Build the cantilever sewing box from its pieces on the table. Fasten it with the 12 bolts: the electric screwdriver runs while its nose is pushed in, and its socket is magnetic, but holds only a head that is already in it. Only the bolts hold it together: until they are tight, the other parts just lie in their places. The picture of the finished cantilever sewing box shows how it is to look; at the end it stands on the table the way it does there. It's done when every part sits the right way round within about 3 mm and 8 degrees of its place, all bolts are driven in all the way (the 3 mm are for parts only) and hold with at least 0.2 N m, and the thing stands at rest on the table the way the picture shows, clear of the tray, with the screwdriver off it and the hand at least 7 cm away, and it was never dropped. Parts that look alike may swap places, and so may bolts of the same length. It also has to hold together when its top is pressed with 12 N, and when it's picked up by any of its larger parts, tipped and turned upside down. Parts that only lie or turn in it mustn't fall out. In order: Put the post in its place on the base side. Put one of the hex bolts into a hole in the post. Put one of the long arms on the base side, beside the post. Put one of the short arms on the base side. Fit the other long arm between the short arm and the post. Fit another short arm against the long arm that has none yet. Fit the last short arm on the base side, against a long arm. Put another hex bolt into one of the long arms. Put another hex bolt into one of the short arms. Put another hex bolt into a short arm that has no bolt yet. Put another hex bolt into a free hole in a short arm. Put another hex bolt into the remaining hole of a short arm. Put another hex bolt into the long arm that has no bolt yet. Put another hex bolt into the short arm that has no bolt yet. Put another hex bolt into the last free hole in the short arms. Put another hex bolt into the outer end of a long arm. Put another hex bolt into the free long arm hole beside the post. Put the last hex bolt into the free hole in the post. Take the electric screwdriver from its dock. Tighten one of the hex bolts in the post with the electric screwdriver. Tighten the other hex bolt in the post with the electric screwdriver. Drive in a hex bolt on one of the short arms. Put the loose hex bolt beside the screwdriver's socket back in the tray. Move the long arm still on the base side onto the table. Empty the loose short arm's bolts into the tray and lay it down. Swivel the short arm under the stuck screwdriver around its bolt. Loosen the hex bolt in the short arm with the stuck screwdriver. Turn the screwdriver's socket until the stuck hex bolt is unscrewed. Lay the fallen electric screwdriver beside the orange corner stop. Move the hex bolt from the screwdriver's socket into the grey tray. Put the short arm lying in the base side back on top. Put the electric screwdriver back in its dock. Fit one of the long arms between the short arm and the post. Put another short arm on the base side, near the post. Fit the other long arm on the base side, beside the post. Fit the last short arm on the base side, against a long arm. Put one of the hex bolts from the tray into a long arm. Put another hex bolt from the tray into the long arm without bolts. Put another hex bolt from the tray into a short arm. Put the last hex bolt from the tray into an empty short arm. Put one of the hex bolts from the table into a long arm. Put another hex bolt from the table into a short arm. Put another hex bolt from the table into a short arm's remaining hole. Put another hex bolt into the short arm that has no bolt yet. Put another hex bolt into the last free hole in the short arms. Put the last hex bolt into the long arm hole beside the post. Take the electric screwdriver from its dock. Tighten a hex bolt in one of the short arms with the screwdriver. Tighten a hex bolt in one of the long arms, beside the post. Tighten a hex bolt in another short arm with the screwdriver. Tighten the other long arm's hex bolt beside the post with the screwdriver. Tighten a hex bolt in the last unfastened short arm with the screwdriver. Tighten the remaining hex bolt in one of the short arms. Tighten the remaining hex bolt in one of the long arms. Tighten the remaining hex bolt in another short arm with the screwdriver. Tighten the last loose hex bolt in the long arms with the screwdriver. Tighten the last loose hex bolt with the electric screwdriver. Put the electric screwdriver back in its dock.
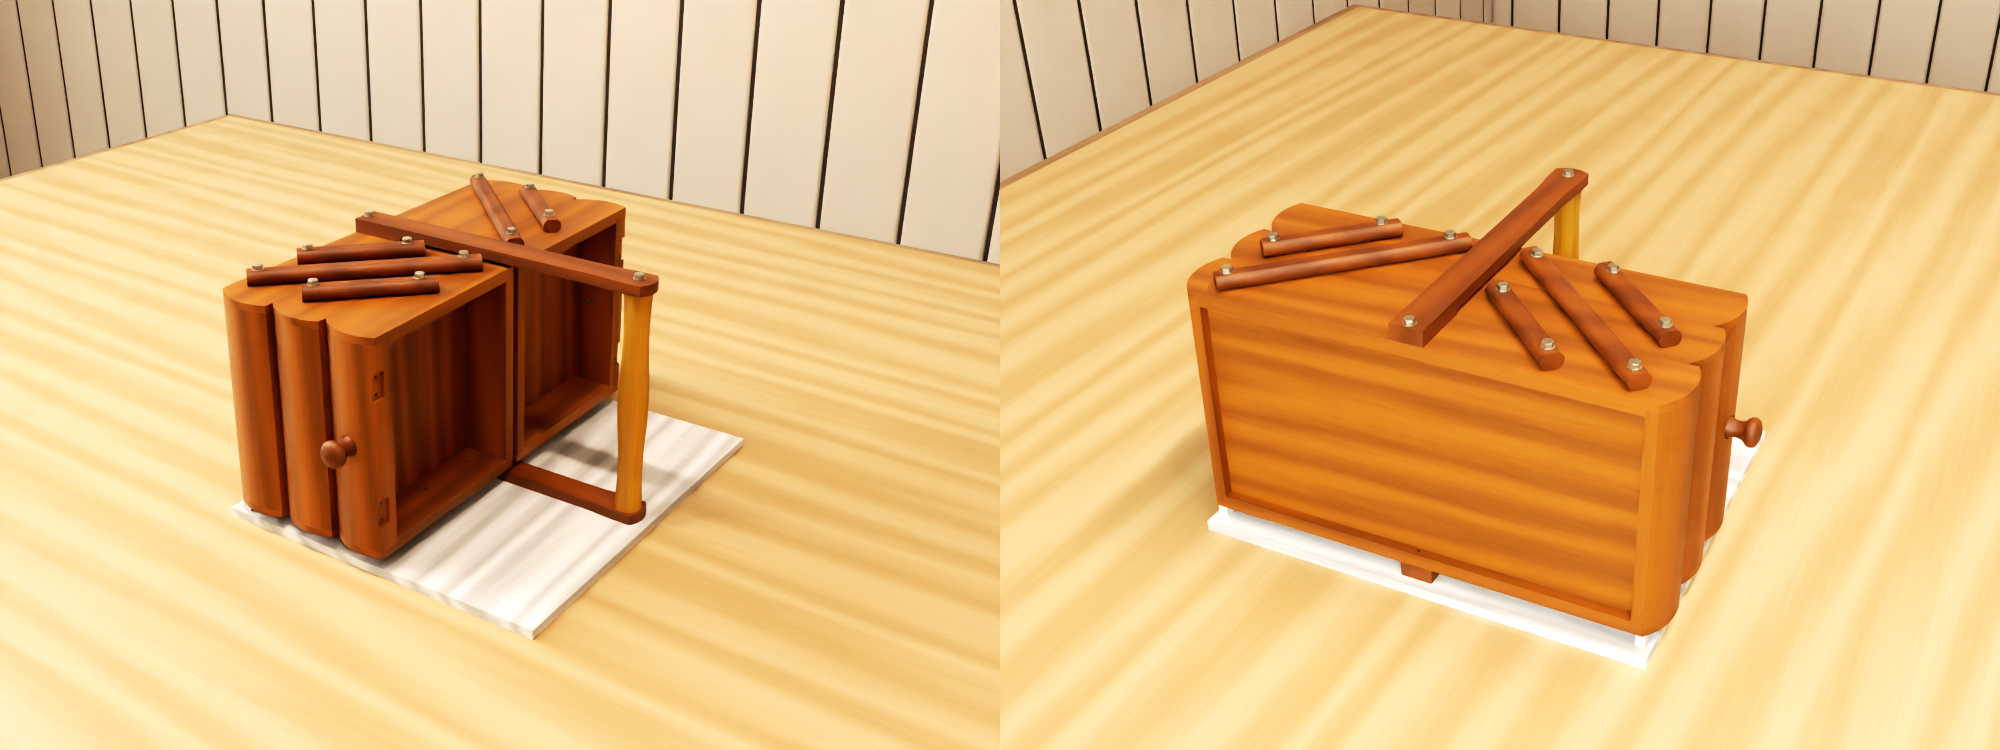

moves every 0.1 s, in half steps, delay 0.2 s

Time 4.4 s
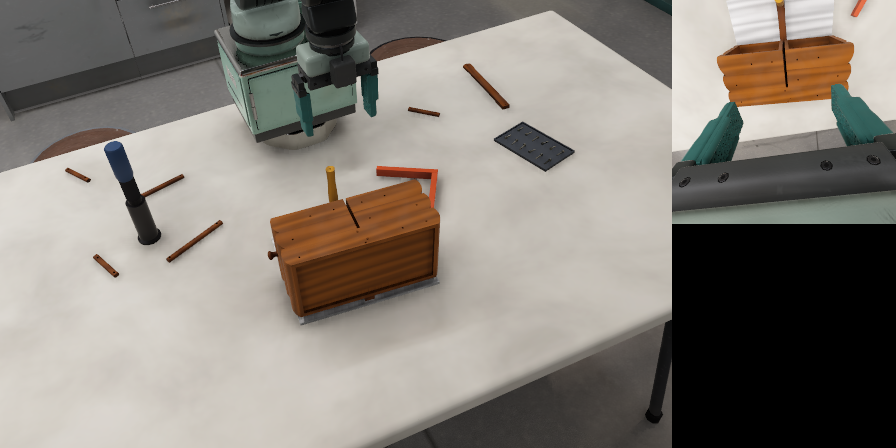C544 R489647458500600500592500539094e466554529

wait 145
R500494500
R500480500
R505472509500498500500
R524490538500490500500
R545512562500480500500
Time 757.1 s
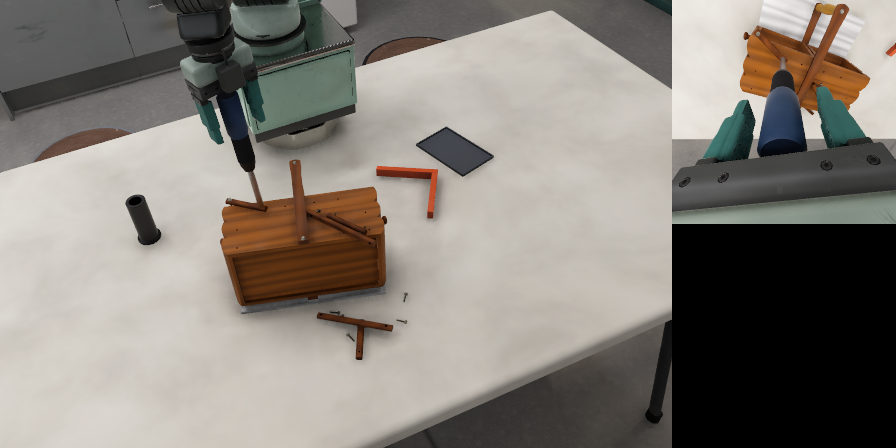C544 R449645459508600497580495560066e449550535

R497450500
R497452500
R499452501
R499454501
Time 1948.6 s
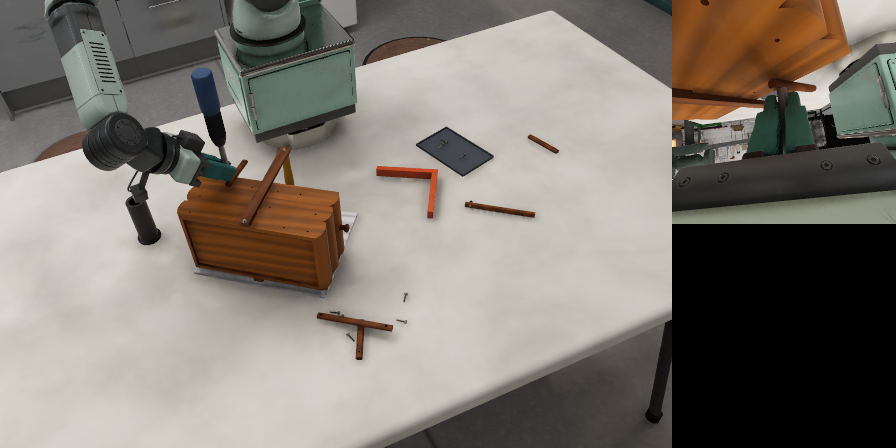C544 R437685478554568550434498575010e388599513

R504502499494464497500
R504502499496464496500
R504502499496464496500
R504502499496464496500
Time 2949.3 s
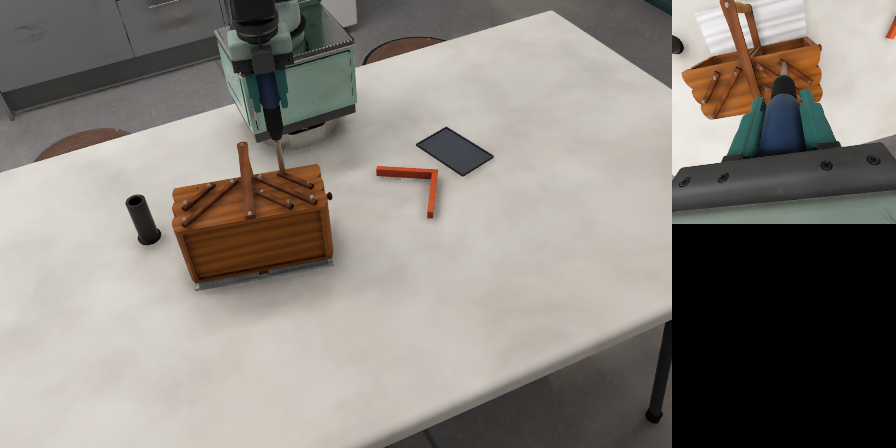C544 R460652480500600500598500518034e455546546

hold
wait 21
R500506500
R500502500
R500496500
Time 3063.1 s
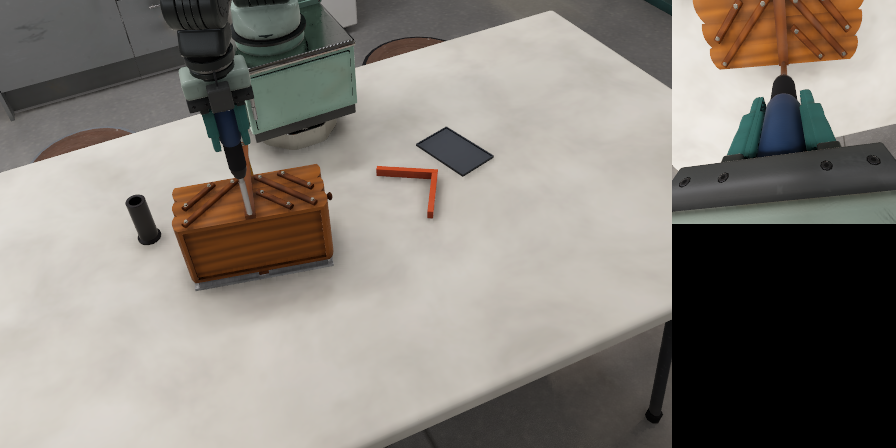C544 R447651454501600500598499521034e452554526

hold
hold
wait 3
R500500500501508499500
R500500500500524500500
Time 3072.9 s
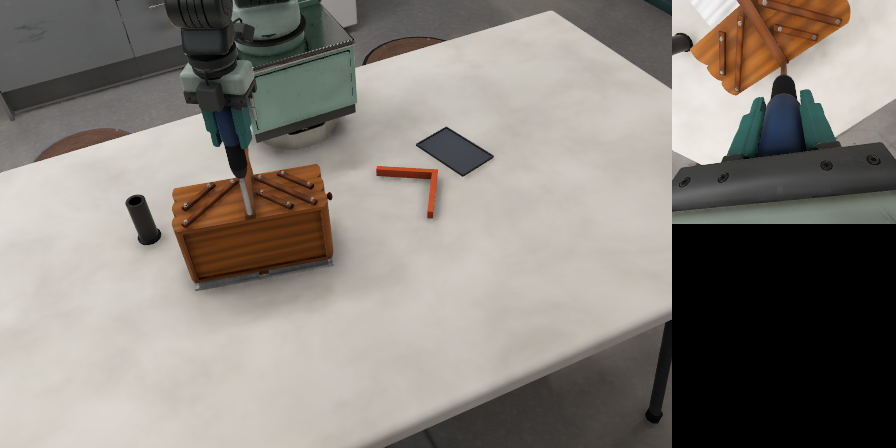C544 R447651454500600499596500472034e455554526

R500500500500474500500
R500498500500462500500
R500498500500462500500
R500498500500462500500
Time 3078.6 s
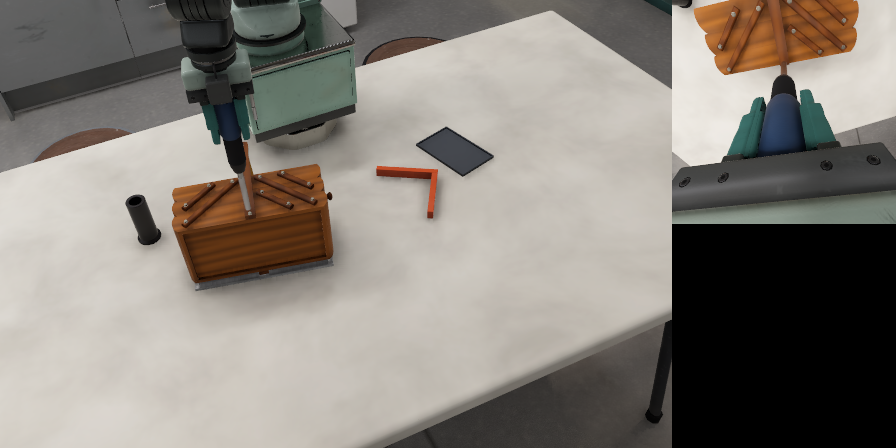C544 R447647456499600499598501517034e452552530

R486498593
R484496603
R482496604
R482498601
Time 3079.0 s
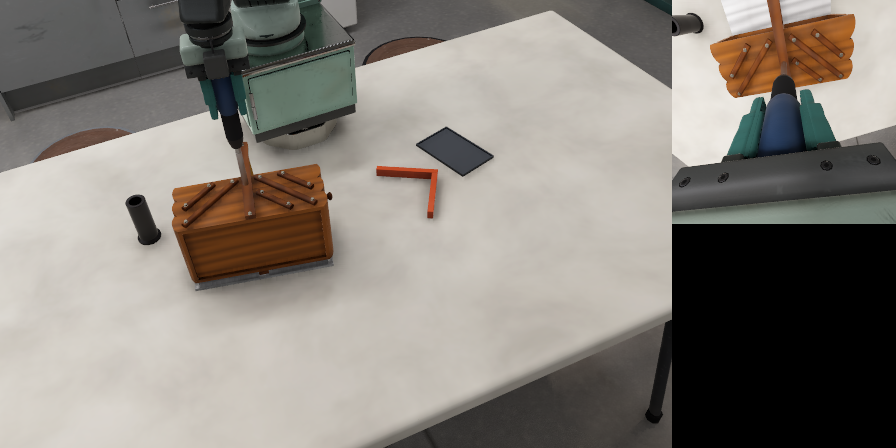C544 R444647475500600499598500517034e451546545

R484498591
R486498579
R491500558
R493504539
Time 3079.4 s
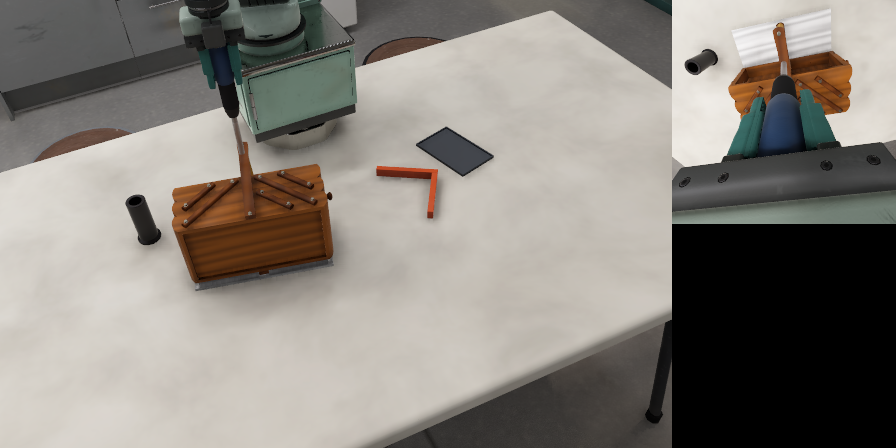C544 R440647495500600499598500517034e449543563

R497510520
R498514507
hold
hold
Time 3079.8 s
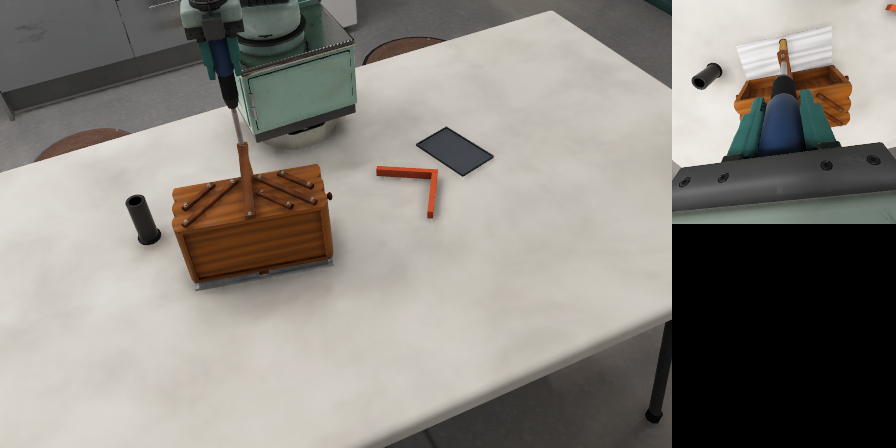C544 R439649500500600499598500518034e449543567

hold
hold
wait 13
R498500504
R498500510
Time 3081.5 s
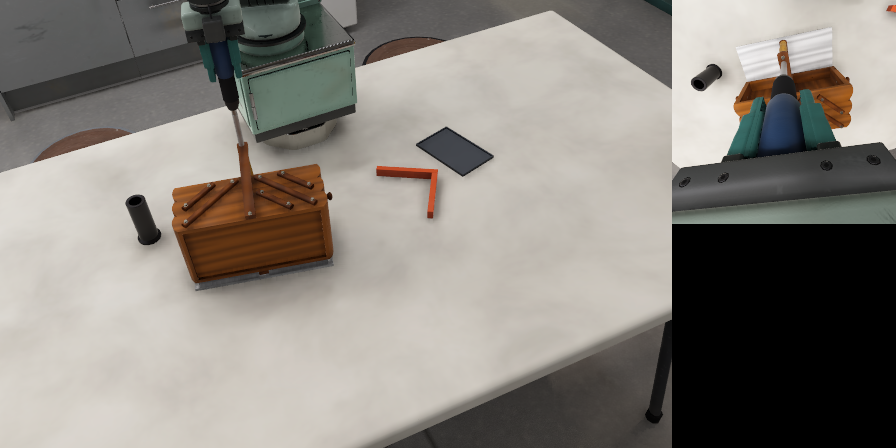C544 R439649500500600499598500517034e449543567

R498500510
R498500507
R500500506
hold
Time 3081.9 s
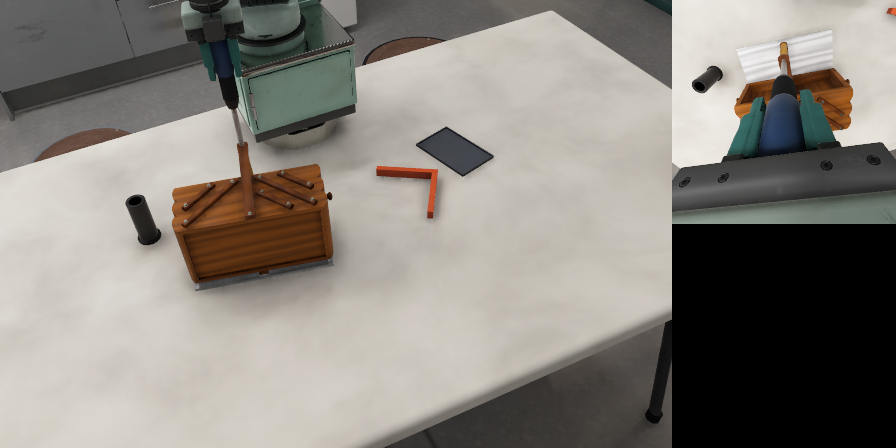C544 R439650502500600499598500517034e448543568

R500498503
hold
hold
hold
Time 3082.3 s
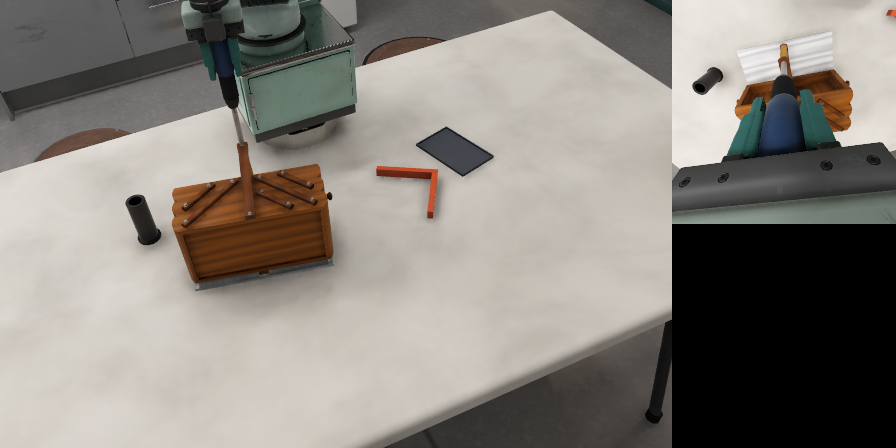C544 R439650503500600499598500517034e448543569

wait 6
R500500500
R500502500
R500502500
hold
R500500500
hold
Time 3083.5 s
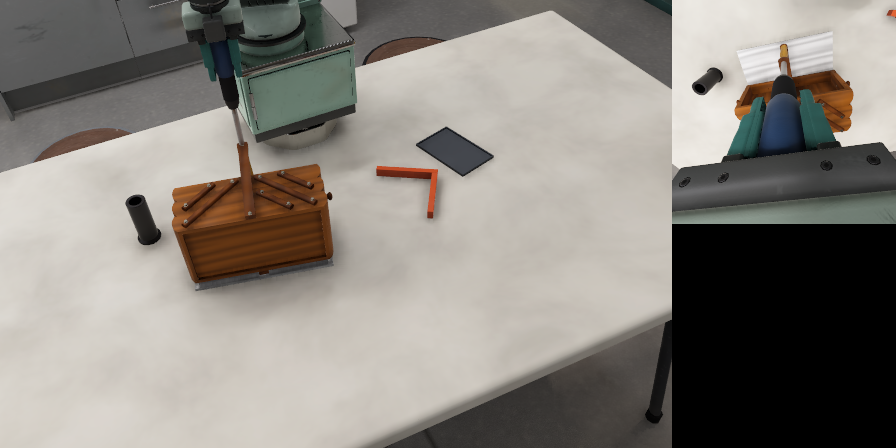C544 R439651503500600499598500517034e448543568

R500500500500486500500
R500500500500470500500
R500500500500464500500
R500500500500462500500
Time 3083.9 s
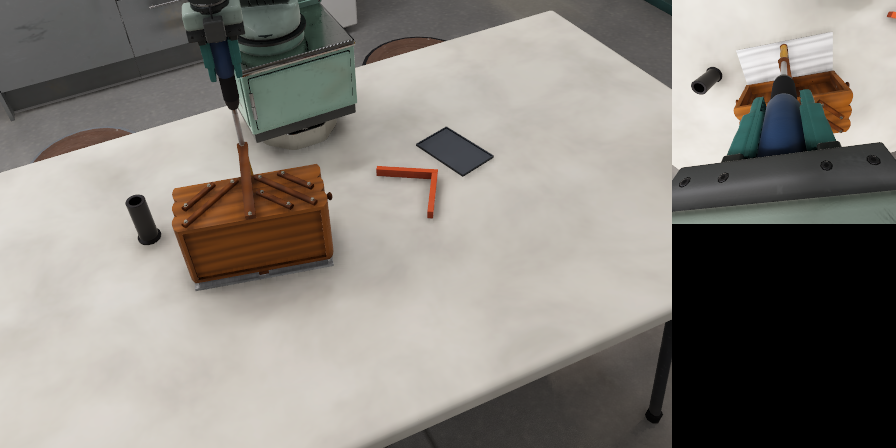C544 R439651503500600499597500524034e448543568

R500498500500462500500
R500498500500464500500
R500498500500488500500
R500498500500520500500
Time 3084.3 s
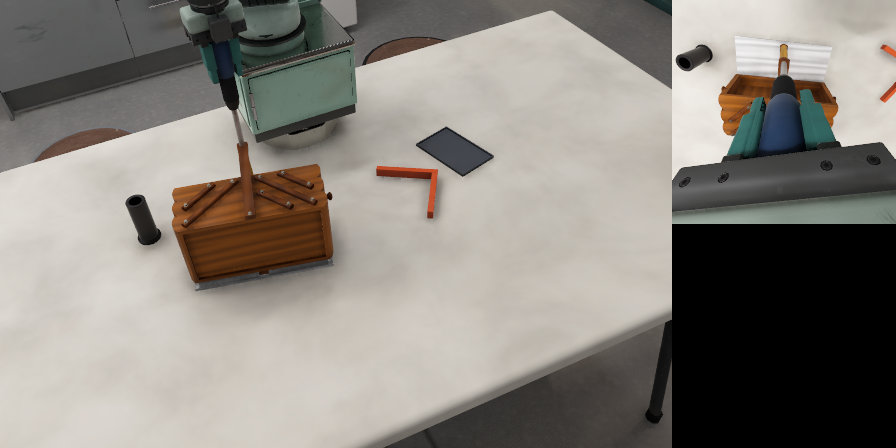C544 R439651503500600499586500551034e448543568

R500498500500536500500
R500498500500538500500
R500498500500538500500
R500498500500536500500
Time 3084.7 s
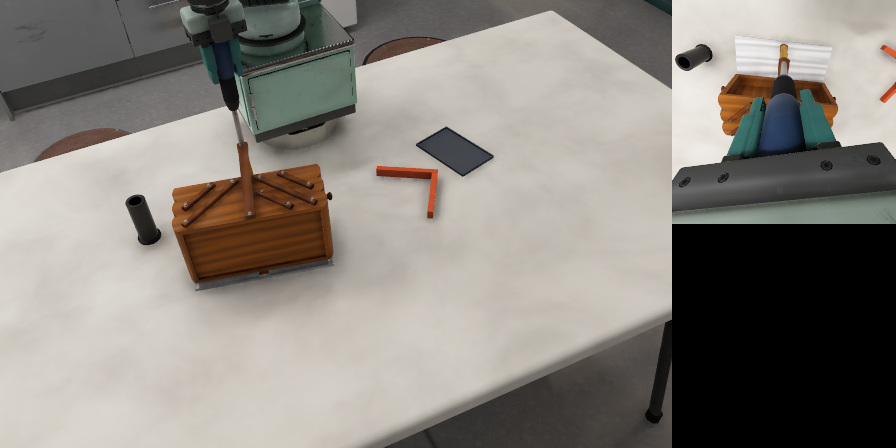C544 R439651503500600499592500539034e448543568

R500498500500526500500
hold
hold
hold
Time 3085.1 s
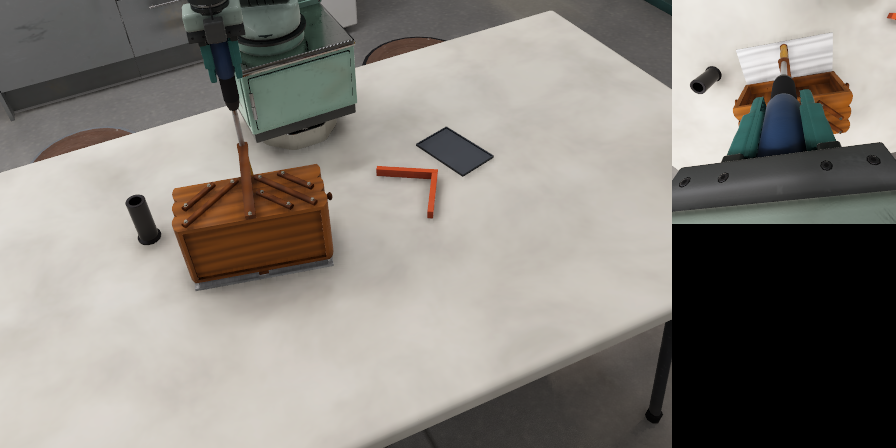C544 R439651503500600499598500517034e448543568

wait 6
R500500500
R500502497
R500504497
R500506500500500500500
R500508500
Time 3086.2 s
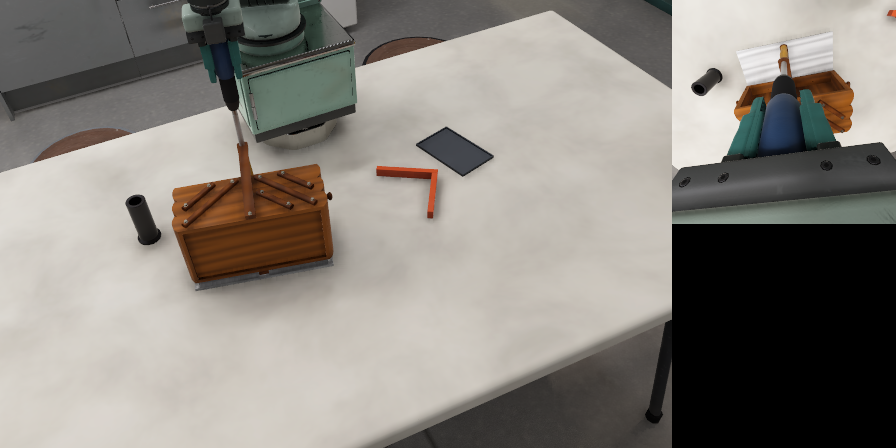C544 R439651503500600500598500517034e448543567

R500508500
hold
R500506500
R500508500
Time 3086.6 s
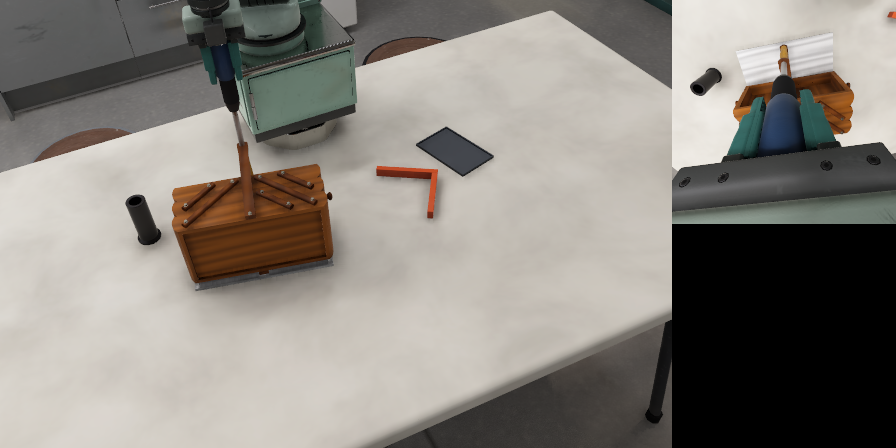C544 R439652503500600500598500518034e448543567

hold
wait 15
R500504500
R500500500
R500496500
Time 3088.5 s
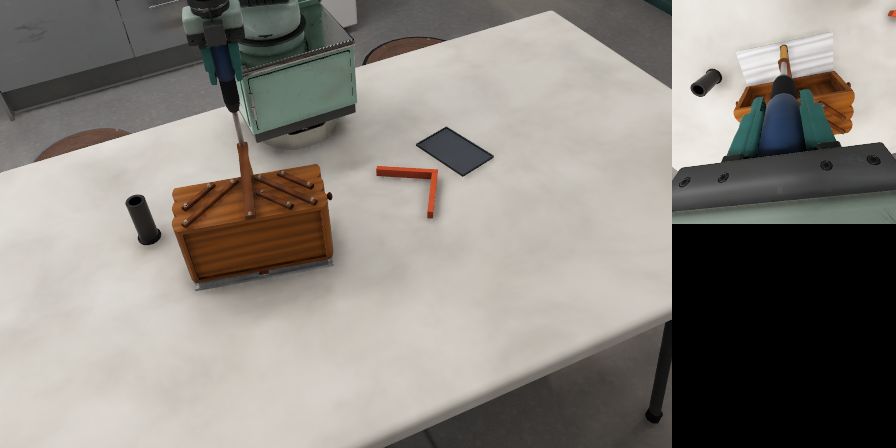C544 R439652503500600500598500517034e448543566

R500494500
R500494500
R500490500
R500488500
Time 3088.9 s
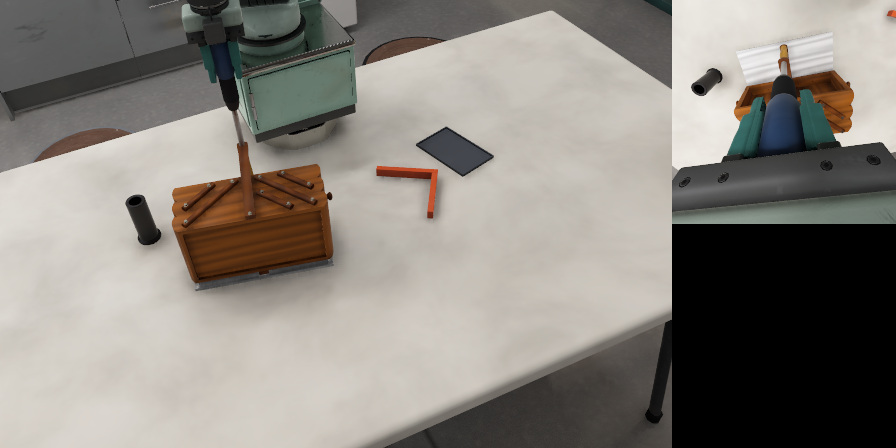C544 R439651503500600500598500517034e448543567

hold
hold
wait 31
R500492500
R500480500
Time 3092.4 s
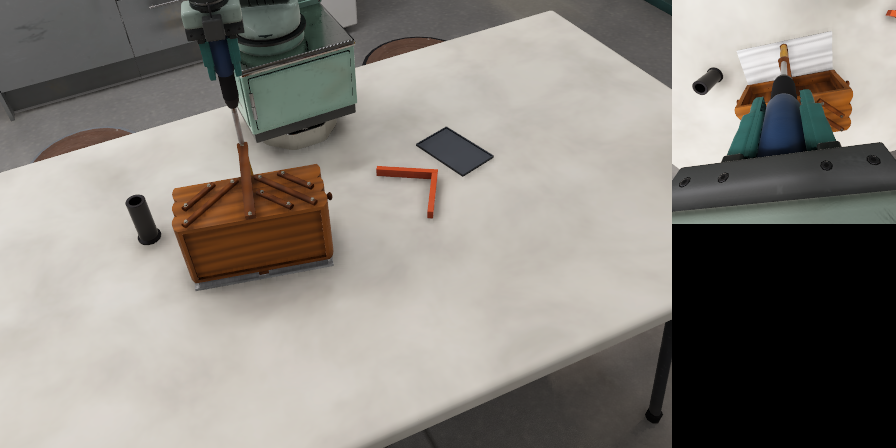C544 R439650503500600500598500517034e448543568

R496470498
R490470495
R476480489
R455498479
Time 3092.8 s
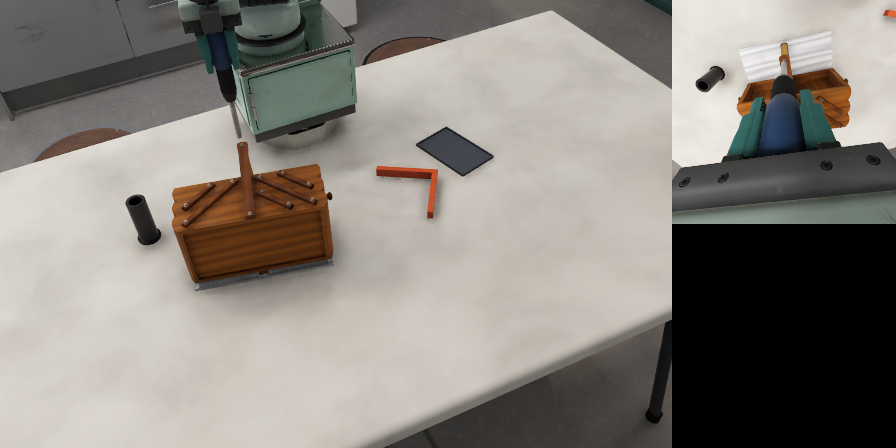C544 R438645502500600499598500517034e448543571

R436512470
R421522465
R413528466
R409530467
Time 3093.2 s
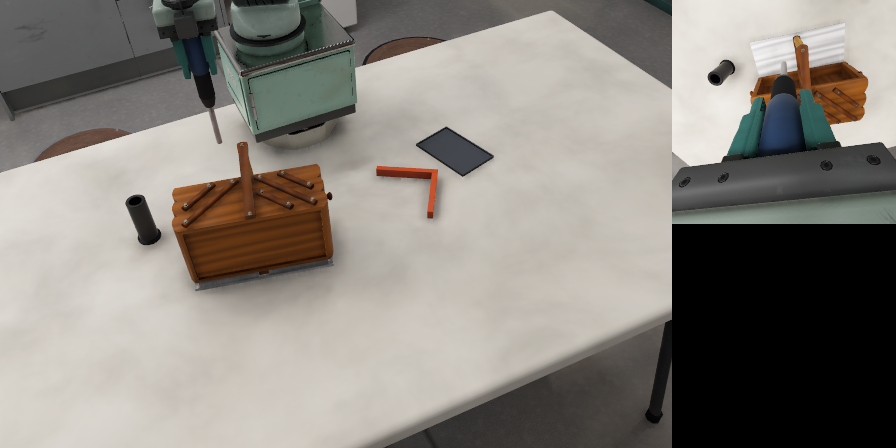C544 R425647496501600500598500517034e447544561

R410528469
R409530470
R413530474
R414528476
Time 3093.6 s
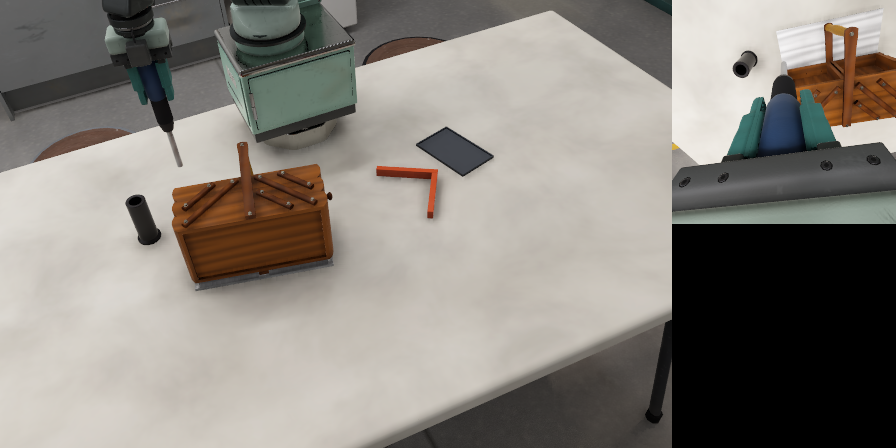C544 R405654489501600500598500517034e442547544

R422526478
R437522482e472526450
R452520487
R476518492
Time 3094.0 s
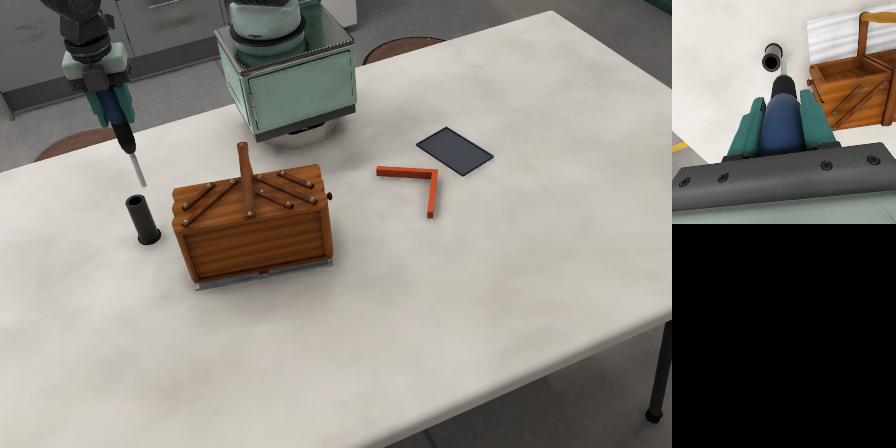C544 R388660484500600500598500517034e435553531

R492514497
R499506499
hold
R500498500
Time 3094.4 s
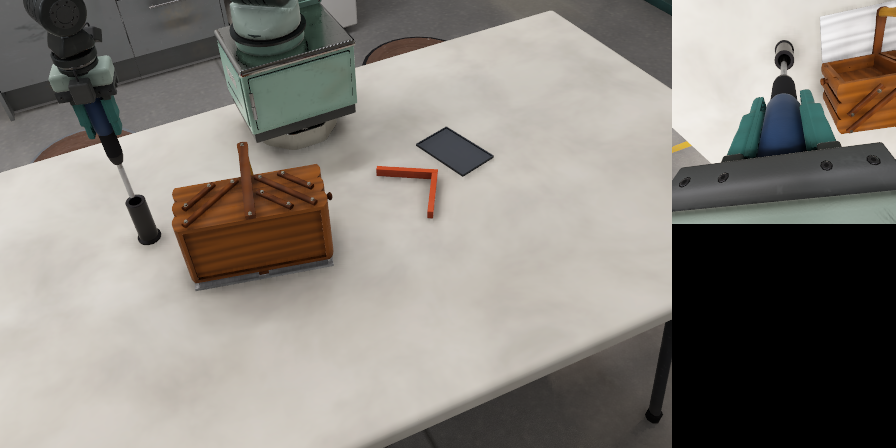C544 R385663483500600499598500517034e433555528

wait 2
R500510500
R500524500
R501536501
R499544501
R500548500
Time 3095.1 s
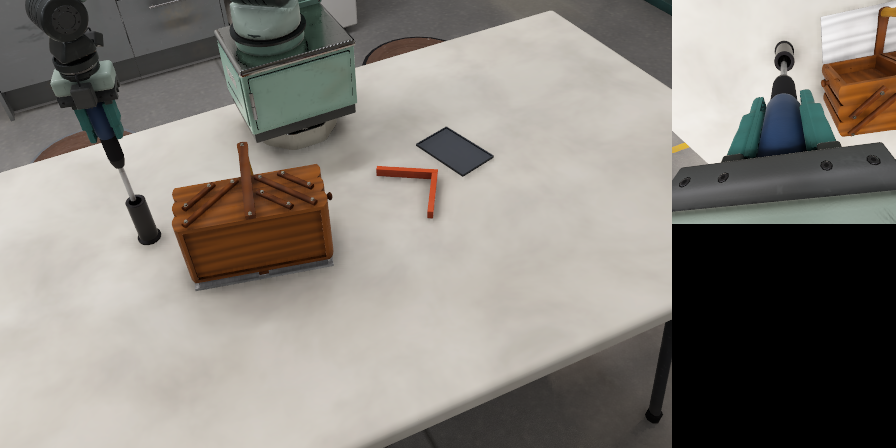C544 R385667483500600499598500517034e431557525

R500546500
R500548500
R500548500
R500540500
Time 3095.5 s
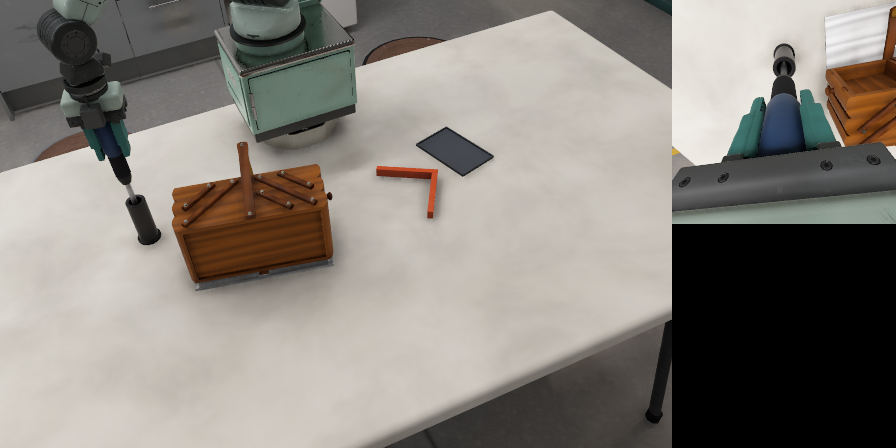C544 R385678483500600499598500517034e428562519

R500532500
R500524500
R500518500
R500514500
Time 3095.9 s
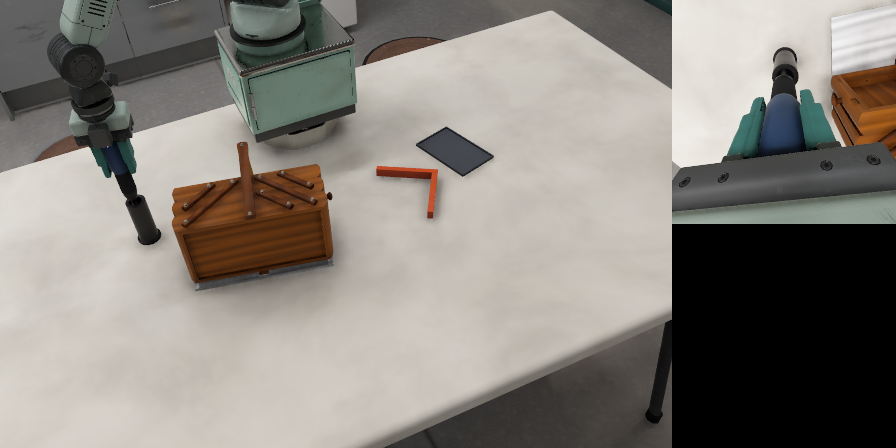C544 R385687483500600500598500517034e425565516

R501510501
R500506500
hold
hold
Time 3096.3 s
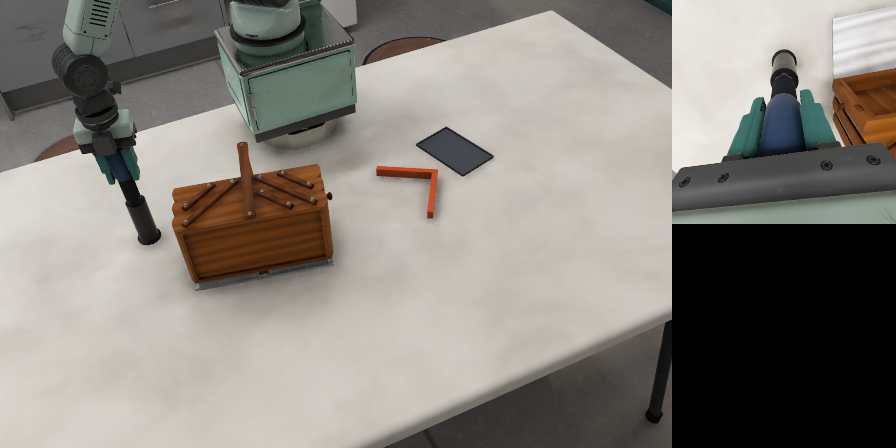C544 R385690483500600500598500517034e424567514

hold
Re485498511
R499500499499500501521
hold
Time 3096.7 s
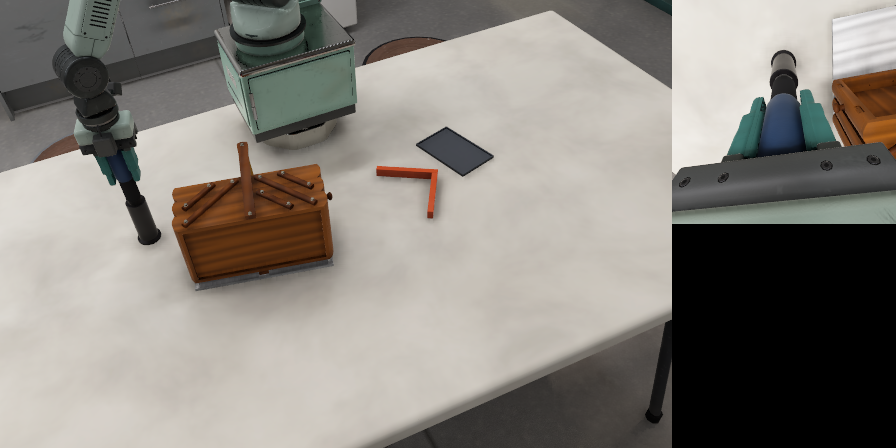C544 R385690483501600500598499517034e423567514

hold
R500500500500500500500
hold
hold
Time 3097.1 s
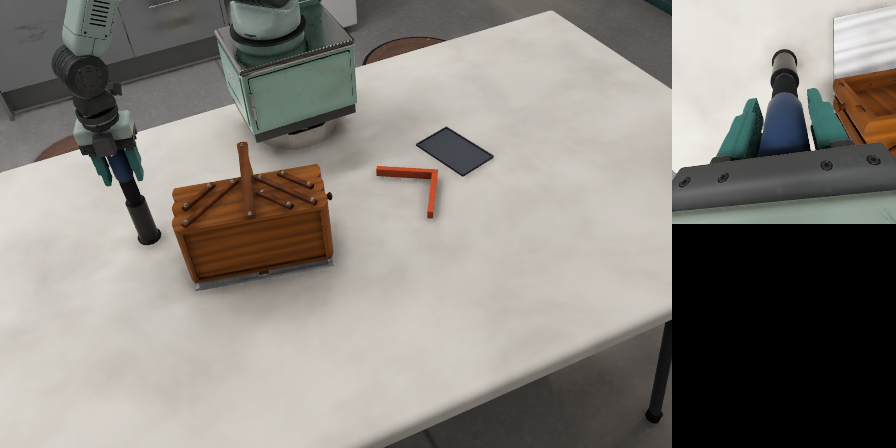C544 R385690483500600499598500517055e422566516

R500498500
R500484500
R500466500
R500448500
R500436500
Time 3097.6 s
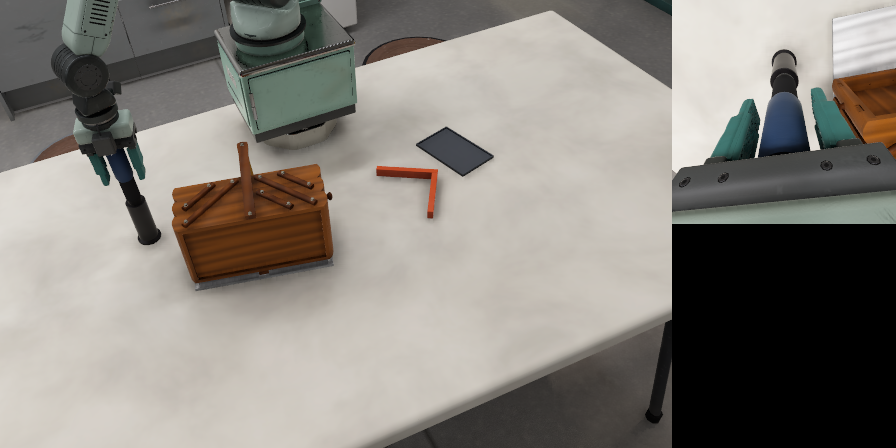C544 R385688483500600500598500517055e423564518

R500430500
R500432500
R500440500
R500450500
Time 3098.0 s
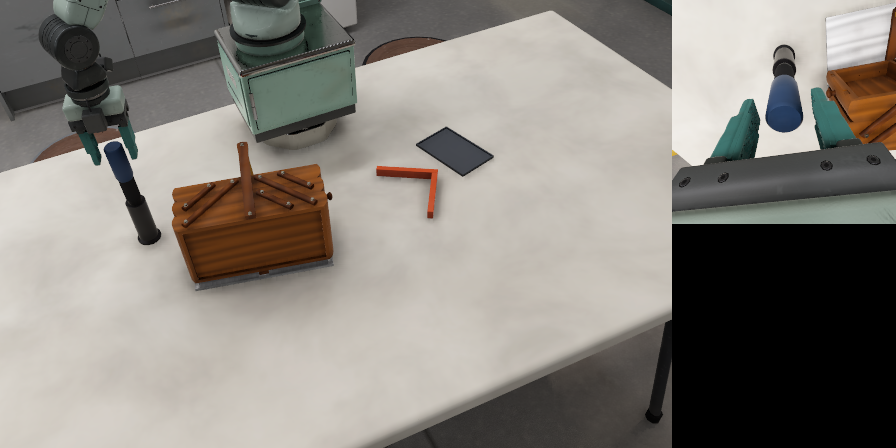C544 R385674483500600499598500517055e428558525

R499462499
R499476499
R500490500
hold
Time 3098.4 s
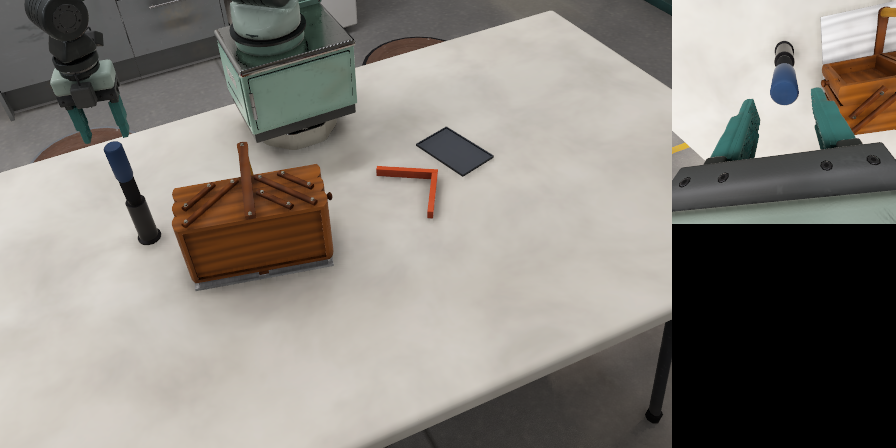C544 R385663483500600500598500517055e431555529

hold
hold
Re488498511
hold
hold
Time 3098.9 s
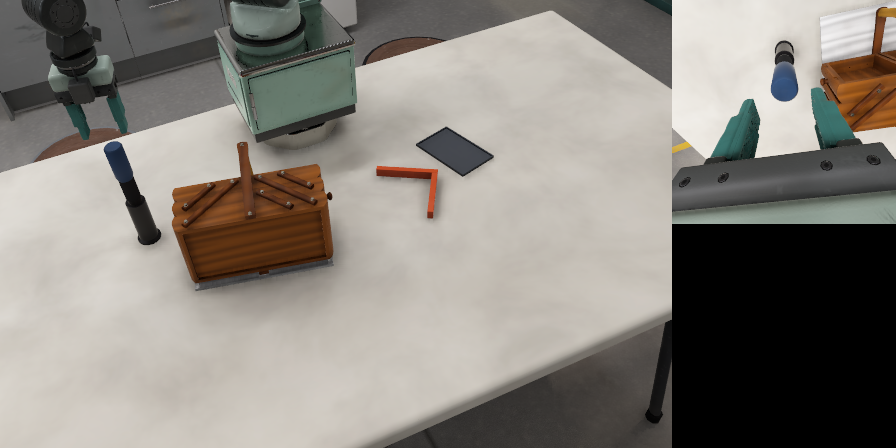C544 R385663483500600500598500517055e430555530

hold
hold
hold
hold
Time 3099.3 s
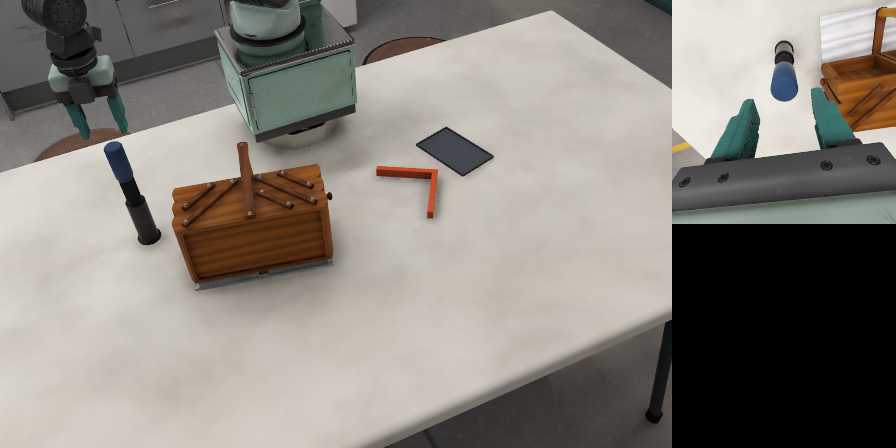C544 R385663483500600500598500517055e429555530

hold
hold
hold
hold
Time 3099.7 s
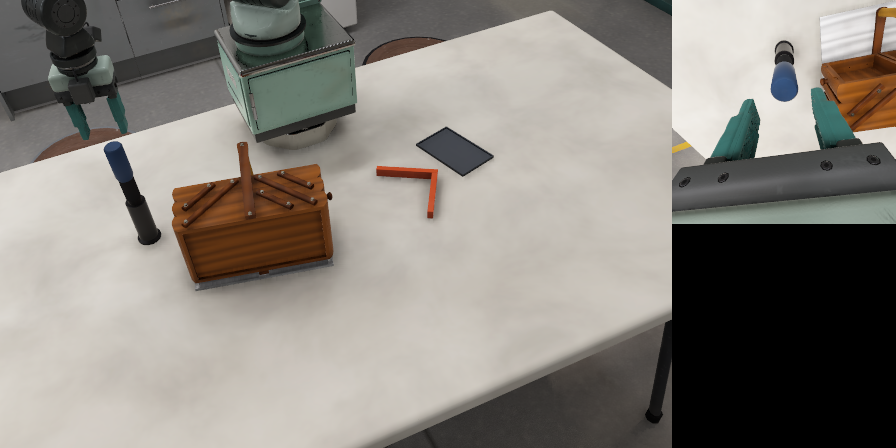C544 R385663483500600500598500517055e429555530

hold
hold
hold
hold
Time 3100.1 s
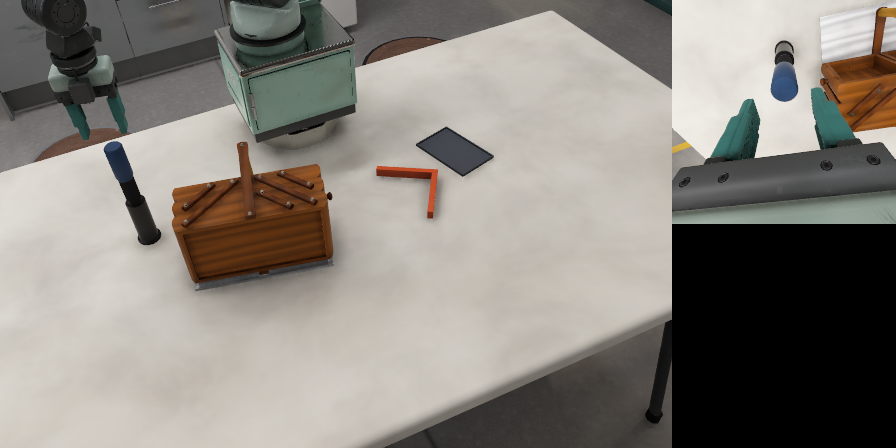C544 R385663483500600500598500517055e429555530

done
